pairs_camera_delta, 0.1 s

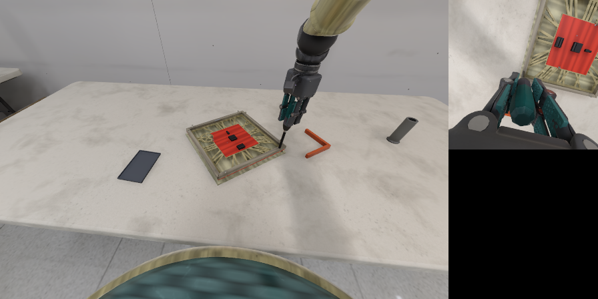R 221 -109 560, -1 72 70, -46 -62 63, 27. Base. Head 6 44. Camera 1258, 0 -71 -70

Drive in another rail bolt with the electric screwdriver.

position x=+0 y=+3 z=+3 rotation rx=-0.1 ry=+0.0 rz=-0.1 grip=-26 | base forward=+0 left=+0 turn_left=+0.0
